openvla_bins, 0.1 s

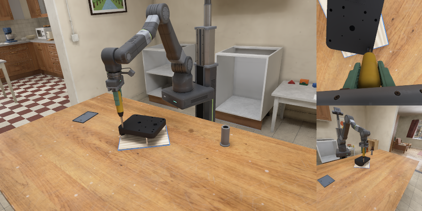R -195 -20 1093, 8 92 39, -15 40 -91, 33. Base. Camera 630, -8 -91 -40

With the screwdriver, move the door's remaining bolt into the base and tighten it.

128 128 128 128 128 128 54 128 128 128
